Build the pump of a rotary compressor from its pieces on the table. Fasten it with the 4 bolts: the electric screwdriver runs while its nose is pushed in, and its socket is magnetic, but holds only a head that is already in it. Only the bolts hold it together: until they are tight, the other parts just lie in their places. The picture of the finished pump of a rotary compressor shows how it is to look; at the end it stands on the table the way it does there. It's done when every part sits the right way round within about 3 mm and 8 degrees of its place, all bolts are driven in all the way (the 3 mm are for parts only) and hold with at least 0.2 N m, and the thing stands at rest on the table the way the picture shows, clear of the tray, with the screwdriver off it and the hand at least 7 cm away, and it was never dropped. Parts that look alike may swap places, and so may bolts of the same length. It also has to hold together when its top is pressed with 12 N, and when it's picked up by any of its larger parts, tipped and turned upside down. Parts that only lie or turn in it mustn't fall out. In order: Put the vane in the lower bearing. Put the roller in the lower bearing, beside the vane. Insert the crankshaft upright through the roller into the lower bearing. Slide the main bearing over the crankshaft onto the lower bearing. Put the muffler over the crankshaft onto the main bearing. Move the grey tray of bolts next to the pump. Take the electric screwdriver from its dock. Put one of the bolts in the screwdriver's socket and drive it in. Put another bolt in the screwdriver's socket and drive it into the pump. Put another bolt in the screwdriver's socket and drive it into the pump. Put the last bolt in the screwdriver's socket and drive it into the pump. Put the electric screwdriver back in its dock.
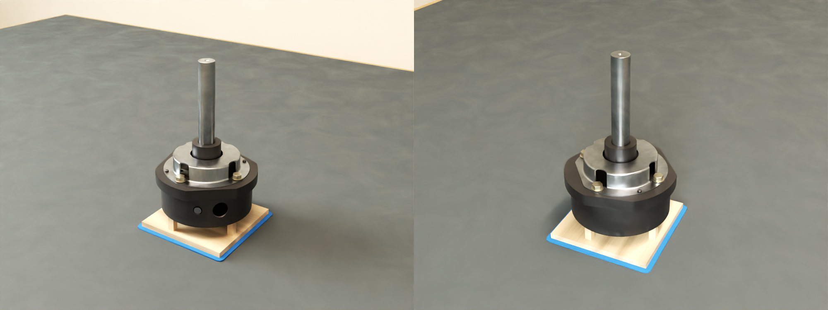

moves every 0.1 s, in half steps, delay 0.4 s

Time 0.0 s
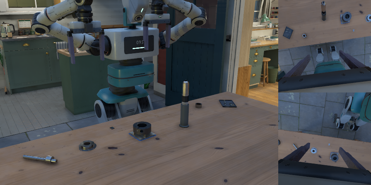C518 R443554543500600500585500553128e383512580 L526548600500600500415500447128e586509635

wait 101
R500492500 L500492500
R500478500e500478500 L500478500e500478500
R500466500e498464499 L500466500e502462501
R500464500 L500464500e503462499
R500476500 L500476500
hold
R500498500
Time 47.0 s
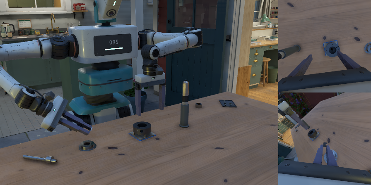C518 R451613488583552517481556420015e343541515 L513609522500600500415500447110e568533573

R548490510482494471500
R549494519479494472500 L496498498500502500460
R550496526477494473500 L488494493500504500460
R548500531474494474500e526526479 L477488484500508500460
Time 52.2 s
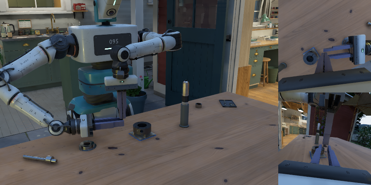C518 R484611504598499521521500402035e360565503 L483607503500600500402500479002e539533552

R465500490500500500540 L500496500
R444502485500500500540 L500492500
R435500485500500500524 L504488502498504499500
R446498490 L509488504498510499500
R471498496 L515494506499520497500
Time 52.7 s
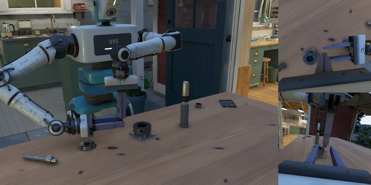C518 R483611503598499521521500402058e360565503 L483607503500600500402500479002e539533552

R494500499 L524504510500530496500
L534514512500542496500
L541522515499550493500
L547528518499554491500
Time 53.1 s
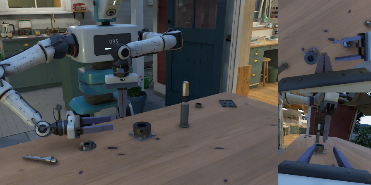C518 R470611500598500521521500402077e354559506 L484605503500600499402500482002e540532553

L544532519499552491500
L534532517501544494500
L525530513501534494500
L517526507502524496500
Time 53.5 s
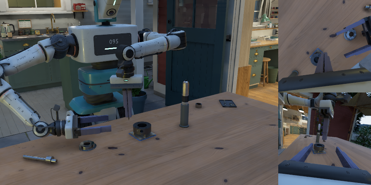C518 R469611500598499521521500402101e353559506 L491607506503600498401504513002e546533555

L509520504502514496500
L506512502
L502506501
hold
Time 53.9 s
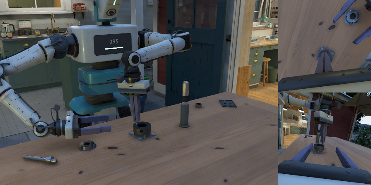C518 R469611500598499521521500402101e353559506 L498614509508600495411509545002e551535558

hold
hold
hold
hold
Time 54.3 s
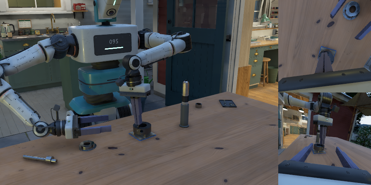C518 R469611500598499521521500402101e353559506 L500617510509599495414510551002e552536559

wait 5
L500504500499502502500
L499506502
L499506502500500500500
L500506500
L498504499
L497504501
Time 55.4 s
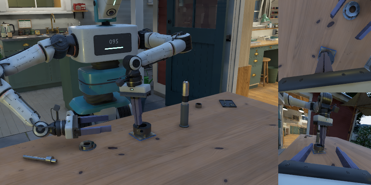C518 R469611500598499521521500402101e353559506 L500618510508600495415510551002e552536559

L497504503
L496504505
hold
L494502504
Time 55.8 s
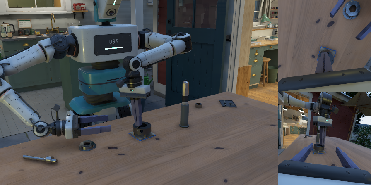C518 R469611500598499521521500402101e353559506 L500619510509600495414510551002e552537559

L494500504501500503500
hold
L494502504504500506500
L495502502504500506500
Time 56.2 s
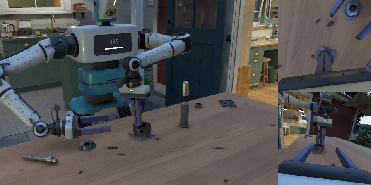C518 R470611500598499521521500402101e353559506 L499619510509599495414511551002e552537559

L497502503504500506500
L497500503504500506500
L499500502504500506500
L499500502504500506500
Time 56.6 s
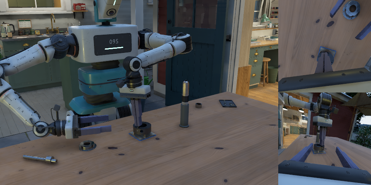C518 R470611500598499521521500402101e353559506 L500619510507600496414508551002e552538559

L500500500504500506500
L500500500502500505500
L500500500502500505500
L500502500
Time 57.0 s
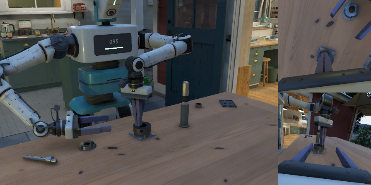C518 R469611500598499521521500402101e353559506 L500619510504600498414504551002e553538560

L500504500501500503500
L498508499
L498510499
L498508499
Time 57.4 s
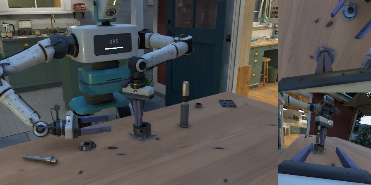C518 R469611500598499521521500402101e353559506 L500619510500600500414500551002e554539561

hold
hold
hold
hold
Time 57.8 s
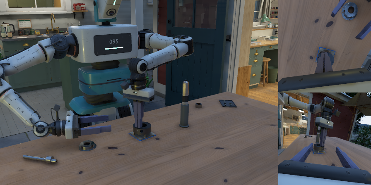C518 R469611500598499521521500402101e353559506 L500621510499600500414499551002e554540561

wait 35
L500500500500500500514
L500500500500500500508
hold
hold
hold
R499500497499500502500 L500498500
R500500496499500506500 L502494501
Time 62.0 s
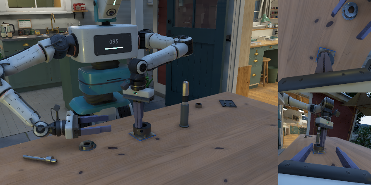C518 R469611500598499521521500402101e353559506 L500621510499600500414500551010e554540560

R499500491498500514500 L505484504500498500500
R498500488498500521500 L506478511500494500500
R496500483498500525500 L512478527500486500500
R493500480497500532500 L521480544502478501540
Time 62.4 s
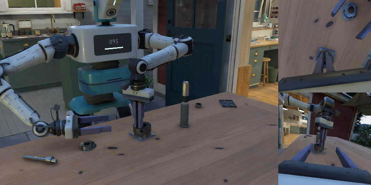C518 R469611500598501521521500402101e353558506 L500620510499600500414499551010e554540560

R494500478496500535500 L531484559502468501540
R494500478496500535500 L541488572500458500540
R492500477497502533500 L548492581501452498540
R490498478496502535500 L549496588503448499540e556486572
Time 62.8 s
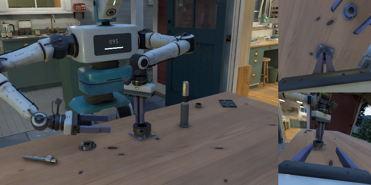C518 R469611496596521521521502402101e350551507 L502616516499600500409499542010e559537564

R490498476496502535500e502484496 L552496587502444501500
R493500475496502535500 L555494584502442501500e550492587
R490500476498502536500e510498487 L559496582503442499500
R491496475496502535500 L562496579501440498500e538494599
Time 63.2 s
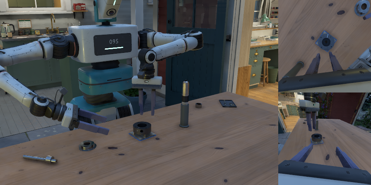C518 R467610491587545519519504402101e349544508 L513614533500600499400500508058e572535578

R489500476495504537500e520498478 L567500578503440499500
R489494476494504534500 L572494572502438501500
R488498477494504534500 L577496570502438501500
R489500476496504535500 L578498568503440499500
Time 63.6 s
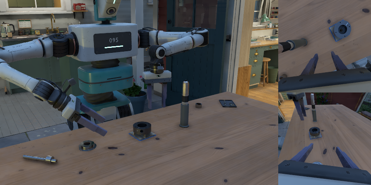C518 R465610486572567516517506402101e351544505 L525613552500600499407500463058e582534599

R489496474496504535500e546484463 L580496562501444498500
R489496474493504536500 L583498559501446498500e482518618
R489496476493504536500e552480464 L587502557503448499500
R486494477494504534500 L588504553503452499500e471522594
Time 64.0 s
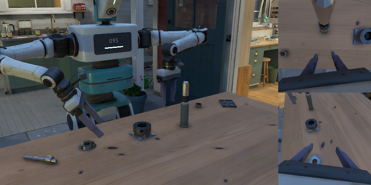C518 R463609481552584511512505401101e358541499 L542612567500600499434499425058e586535627

R487490475492502534500e556472470 L587508550501458498500
R486496477494502534500 L585518551500462500500e468522571
R490490476494504530500e555474478 L580522552501466498500
R490496483495504526500 L571528558501468498500
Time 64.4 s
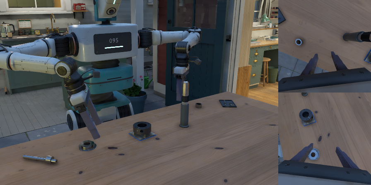C518 R460607475529596505508503400101e369538491 L561612579500600500468500405058e581537652

R493492486495502517500 L562522554499474497500
R492498492497500512500 L549524549501480498500
L533520536500486500500
L520514524500492500500
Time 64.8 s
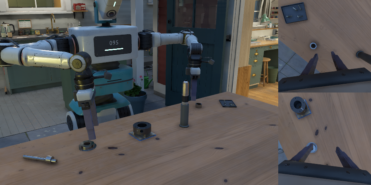C518 R458606471508600501505501400101e378535487 L576616590500600500492500400058e575541663

R500500500500500500500 L511506511501496498500
L503502503
hold
hold
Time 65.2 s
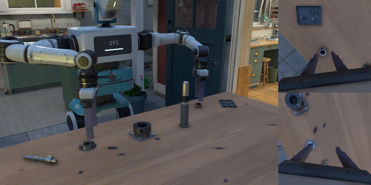C518 R457606469501600500505500400101e383532485 L586621599500600499506499400058e570541672

hold
hold
hold
hold
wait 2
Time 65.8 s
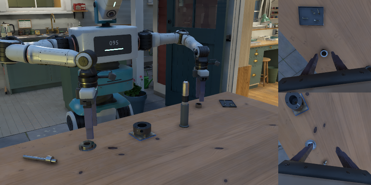C518 R457606469501600500505500400101e383532485 L587621600501600500507500400058e569541673

L499506502500500500492
L497526503
L494544504
L495540502
L498526504
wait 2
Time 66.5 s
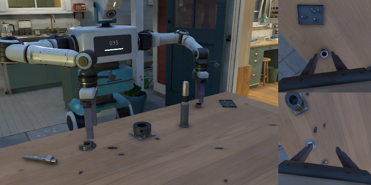C518 R457606469501600500505500400101e383532485 L586627601501600500507500400051e569541672

L500500500500500500460
L500500500499500502460
L500500500500500500464
L500500500500500500500
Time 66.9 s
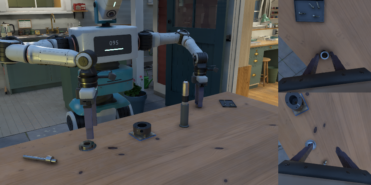C518 R457606469501600500505500400101e383532485 L586630601501600500507500400050e570541672

hold
hold
hold
hold
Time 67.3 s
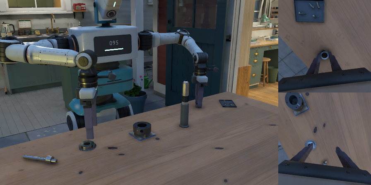C518 R457606469501600500505500400101e383532485 L586630601501600500507500400036e570541672

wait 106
L500498500
L500494500
L501484498
L501476498500498500500
L496472498499494502500
L490470493498488504500
L481474488497478507500
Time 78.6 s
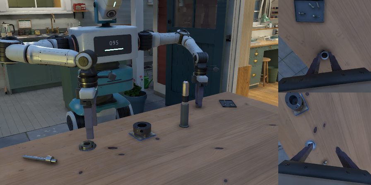C518 R457606469501600500505500400101e383532485 L586629601500600500507500400036e569541672

L473484482495466513500
L466492479493456517500
L460498472494448519500
L457500469495444522500
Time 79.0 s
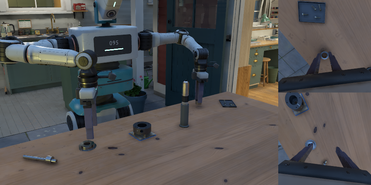C518 R457606469501600500505500400101e383532485 L584623600498600499514499401036e569541673

L455498468499444523500
L455496468501444524500
L457496469501444524500
L461498470502444525500
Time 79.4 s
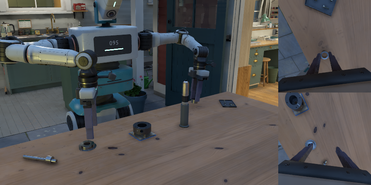C518 R457606469501600500505500400101e383532485 L577621596489599493543498410036e569541673

L461498470506444527500
L462496473508446527500
L463494475510446528500
L463494475512446529500
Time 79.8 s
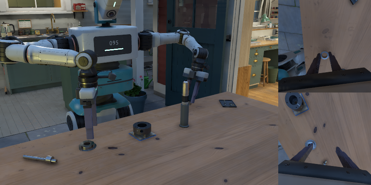C518 R457606469501600500505500400101e383532485 L568621589476596485577510436036e570541671

L463494474512448529500
L463494475513450530500
L464494476515450532500
L465494474516450533500
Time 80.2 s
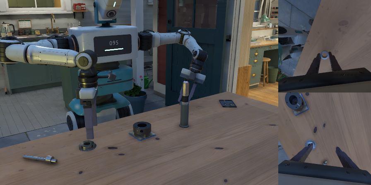C518 R457606469501600500505500400101e383532485 L558620582463590477592533479036e572541669

L465492474518452534500
L465492474520454535500
L464492476522456535500
L464492478524456536500
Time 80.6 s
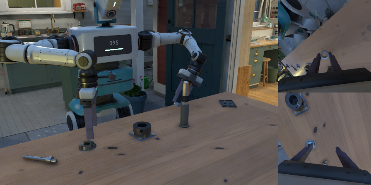C518 R457606469501600500505500400101e383532485 L550619576452583470582554519036e573541667

L464490476524458536500
L464490476526460537500
L464490476527460540500
L464490478527462540500
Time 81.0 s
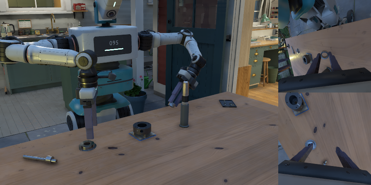C518 R457606469501600500505500400101e383532485 L542617571443574465552566554036e574541665

L466488477528464540500
L468486478530466541500
L469486480530468541500
L469486480530468541500
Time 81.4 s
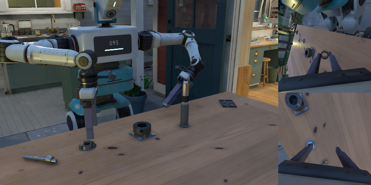C518 R457606469501600500505500400101e383532485 L534615565434563459512562577036e576542662

L467486480532470542500
L467486480534474543500e512502477
L469484480534476543500
R502502505502500496460 L469484480536476544500
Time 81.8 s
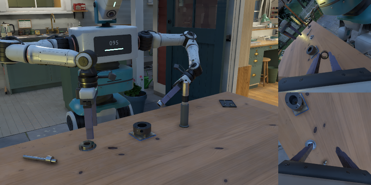C518 R457606469501600500505500400101e383532485 L527612560427551455474540588036e578544658

R505502513506500492460 L467488481535478545500
R513498525512500483460 L467486480535480545500e511508470
R524498541517500475500 L470486479538482544500
R532498557522498464460 L471484477538484544500
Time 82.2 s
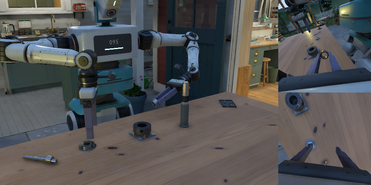C518 R457605469501600500505500400101e383532485 L520609556422540452451509587036e580545654

R538496568529498453477 L469484476538486544500
R543492577533498447500 L470482474539488545500
R548490581534498445500 L469482470540490543500e512512457
R548488581534498445500e453538530 L469484465540492543500
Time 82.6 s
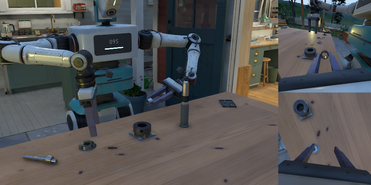C518 R461605476516598510506509401064e376535488 L513606551418525449443461572036e582548647

R544486580534498445500 L471482461542492544500
R542484579535500443500 L473482460543494542500
R542486579535500443500 L474486459544496540500
R540486574532500444500 L477488462541496537500
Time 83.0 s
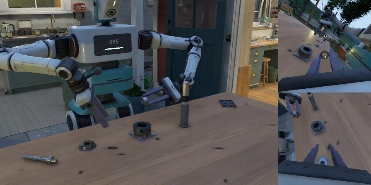C518 R469604491547583529513526404052e366541493 L507602546416514447455428553036e584550640

R536488570531500448500 L483490469534498532500
R534488564529500453500 L488490477525498524500
R534488553523500462500 L492492483517498516500
R531488544516500472500 L495496491509500508500
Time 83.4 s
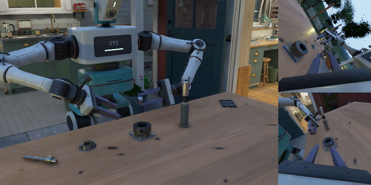C518 R480601511577542549531543415052e359552498 L500599536415504447484403518036e585554626

R529492534509500484500 L499500497503500503500
R524496521503502493500
R516496513502500496500 L499498502500500500500
R508498506
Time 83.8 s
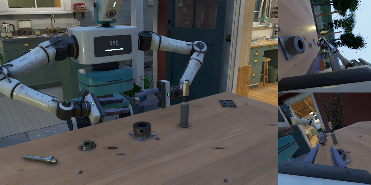C518 R486599522584509553544547423052e362562499 L497597531416500446499400501036e585555622

L500500500
hold
hold
hold
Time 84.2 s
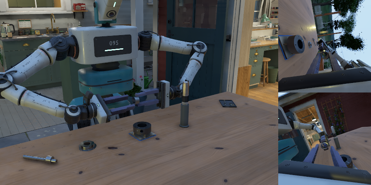C518 R492597528585499553548546425052e366569499 L497597531416499446501400500036e585555622

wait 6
R507500505500502500500
R513500510
R515498511
R514498508502502501500
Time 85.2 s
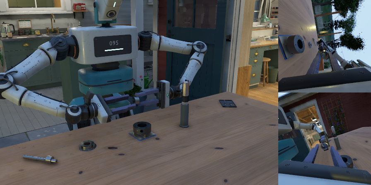C518 R492597528585500553548546425052e366569499 L497597531416500446501400500036e585555621

R508498506
R503500503500500500500
hold
R498500499500500500460
